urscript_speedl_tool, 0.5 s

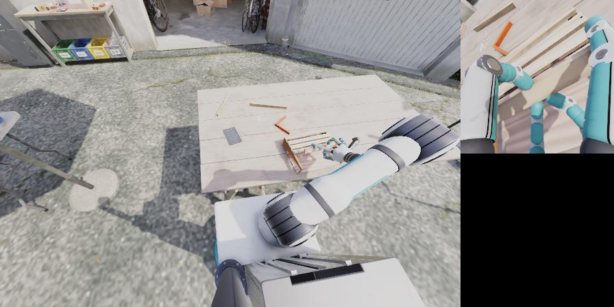R 589 772 533, -19 54 82, 12 84 -52, 24, tips 0 -22 132, 89 -29 145, 12 15 132, -11 15 132, -100 -32 140. Base. Head -8 58. Camera 1655, 0 85 53, 100 0 0

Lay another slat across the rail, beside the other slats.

speedl(in_tool([-0.053, 0.046, 0.055, 0.32, 0.00, -0.01]), a=5)
rq_move(240)
set_thumb([0.000, 0.000, 0.000])
set_index([0.000, 0.000, 0.000])
set_middle([0.000, 0.000, 0.000])
set_ring([0.000, 0.000, 0.000])
set_little([0.000, 0.000, 0.000])
set_base([0.000, 0.000, 0.000])
set_head([0.00, 0.00])
